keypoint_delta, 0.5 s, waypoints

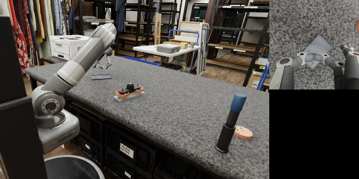R -223 351 1174, -18 96 -23, -87 -4 49, 0, tips 0 -12 158, 30 94 176, 0 7 160, -30 95 176. Base. Camera 427, 3 40 92, 100 -7 0

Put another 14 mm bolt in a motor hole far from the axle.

R522472447489506533504506548t500510494i500500500m500485491r500500500
